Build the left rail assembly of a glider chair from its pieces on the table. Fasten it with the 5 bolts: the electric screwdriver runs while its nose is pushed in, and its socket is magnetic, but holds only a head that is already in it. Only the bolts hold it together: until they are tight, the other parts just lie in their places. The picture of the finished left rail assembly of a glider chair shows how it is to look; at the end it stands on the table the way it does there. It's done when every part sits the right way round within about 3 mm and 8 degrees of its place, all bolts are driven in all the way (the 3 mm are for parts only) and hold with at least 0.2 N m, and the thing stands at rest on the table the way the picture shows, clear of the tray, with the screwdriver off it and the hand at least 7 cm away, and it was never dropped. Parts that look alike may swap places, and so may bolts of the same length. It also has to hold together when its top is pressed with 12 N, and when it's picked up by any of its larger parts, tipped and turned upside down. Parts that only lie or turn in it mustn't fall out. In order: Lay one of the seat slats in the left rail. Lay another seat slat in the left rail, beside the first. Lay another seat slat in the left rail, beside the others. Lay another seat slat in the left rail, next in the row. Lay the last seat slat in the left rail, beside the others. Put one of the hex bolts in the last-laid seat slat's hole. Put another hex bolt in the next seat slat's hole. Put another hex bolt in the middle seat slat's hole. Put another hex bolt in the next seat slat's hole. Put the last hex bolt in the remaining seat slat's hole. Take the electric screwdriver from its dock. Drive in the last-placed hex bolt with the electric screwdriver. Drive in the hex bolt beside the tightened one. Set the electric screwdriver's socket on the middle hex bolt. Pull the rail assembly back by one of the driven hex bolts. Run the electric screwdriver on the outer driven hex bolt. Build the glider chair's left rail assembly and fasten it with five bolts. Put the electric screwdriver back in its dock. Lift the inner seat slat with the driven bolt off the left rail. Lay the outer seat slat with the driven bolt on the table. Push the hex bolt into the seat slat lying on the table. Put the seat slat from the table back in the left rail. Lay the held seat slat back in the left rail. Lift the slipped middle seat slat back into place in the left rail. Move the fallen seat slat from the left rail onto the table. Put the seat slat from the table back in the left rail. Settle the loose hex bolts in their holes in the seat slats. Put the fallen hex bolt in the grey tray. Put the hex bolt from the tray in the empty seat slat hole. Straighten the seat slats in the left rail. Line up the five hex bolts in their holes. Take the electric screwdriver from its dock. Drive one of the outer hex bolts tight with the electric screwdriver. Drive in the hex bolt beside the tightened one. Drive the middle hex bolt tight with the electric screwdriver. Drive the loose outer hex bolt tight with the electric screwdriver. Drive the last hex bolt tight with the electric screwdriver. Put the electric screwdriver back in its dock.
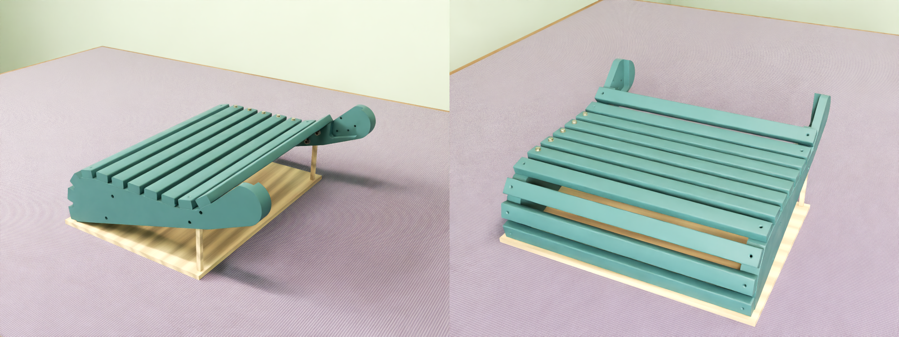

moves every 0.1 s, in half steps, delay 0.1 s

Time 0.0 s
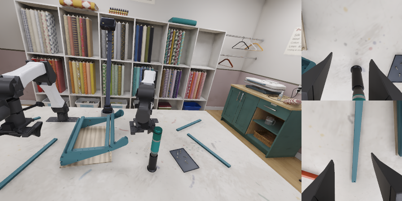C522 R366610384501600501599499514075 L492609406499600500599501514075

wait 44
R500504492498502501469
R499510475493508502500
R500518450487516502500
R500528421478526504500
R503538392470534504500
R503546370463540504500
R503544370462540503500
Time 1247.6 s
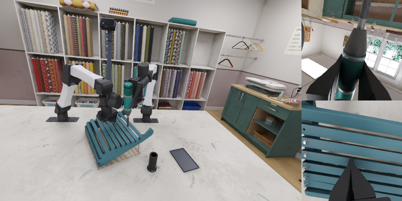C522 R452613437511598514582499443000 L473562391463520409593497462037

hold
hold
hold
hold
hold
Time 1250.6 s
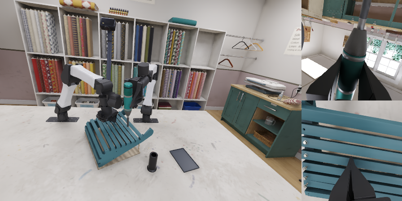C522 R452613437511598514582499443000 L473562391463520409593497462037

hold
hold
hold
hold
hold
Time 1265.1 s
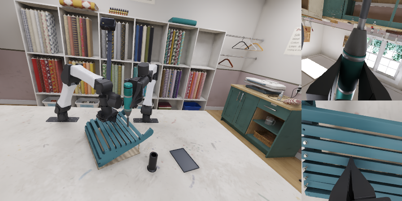C522 R452613437511598514582499443000 L473562391463520409593497462037

hold
hold
hold
hold
hold
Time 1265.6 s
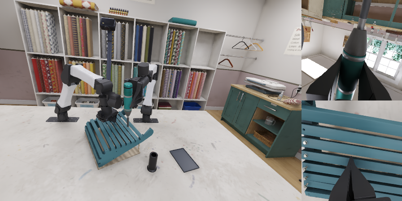C522 R452613437511598514582499443000 L473562391463520409593497462037

hold
hold
hold
hold
hold
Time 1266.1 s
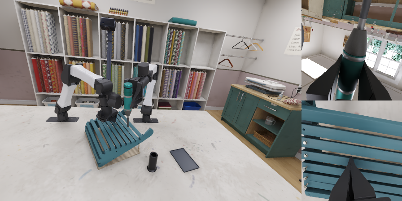C522 R452613437511598514582499443000 L473562391463520409593497462037

hold
hold
hold
hold
hold
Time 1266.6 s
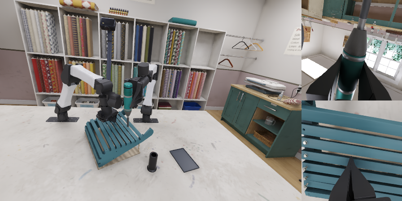C522 R452613437511598514582499443000 L473562391463520409593497462037

hold
hold
hold
hold
hold
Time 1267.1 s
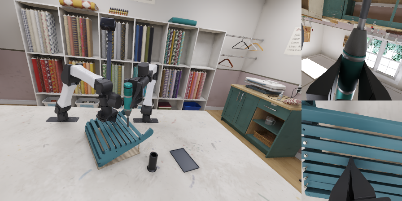C522 R452613437511598514582499443000 L473562391463520409593497462037

hold
hold
hold
hold
hold
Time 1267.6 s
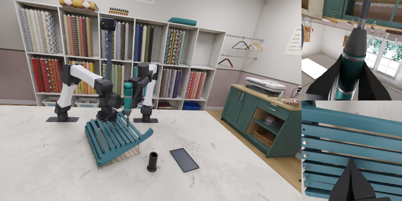C522 R452613437511598514582499442000 L473562391463520409593497462037

hold
hold
hold
hold
hold
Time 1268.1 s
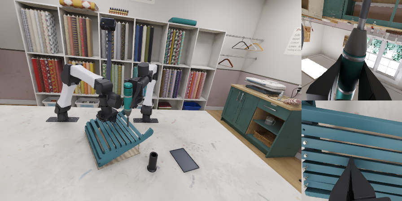C522 R452613437511598514582499442000 L473562391463520409593497462037

hold
hold
hold
hold
hold
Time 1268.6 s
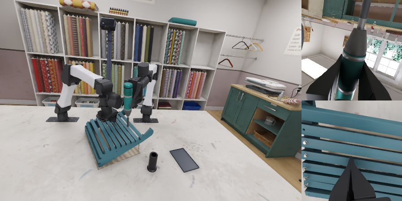C522 R452613437511598514582499442000 L473562391463520409593497462037

hold
hold
hold
hold
hold
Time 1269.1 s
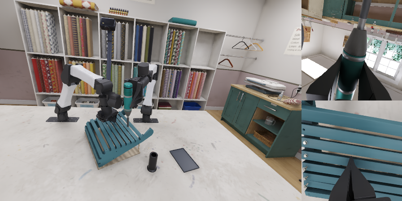C522 R452613437511598514582499442000 L473562391463520409593497462037

hold
hold
hold
hold
hold
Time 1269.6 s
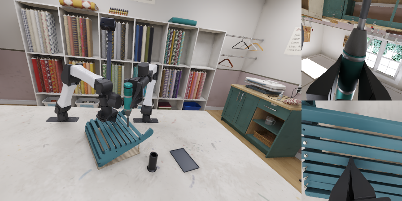C522 R452613437511598514582499442000 L473562391463520409593497462037

hold
hold
hold
hold
hold
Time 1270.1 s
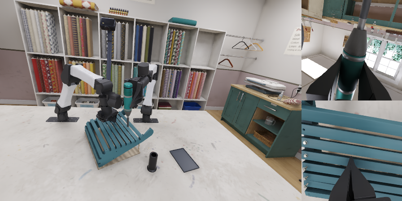C522 R452613437511598514582499442000 L473562391463520409593497462037

hold
hold
hold
hold
hold
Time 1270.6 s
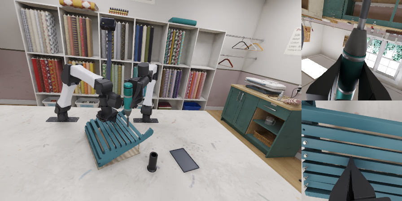C522 R452613437511598514582499442000 L473562391463520409593497462037

hold
hold
hold
hold
hold
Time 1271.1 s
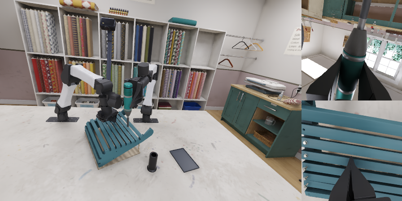C522 R452613437511598514582499442000 L473562391463520409593497462037

hold
hold
hold
hold
hold
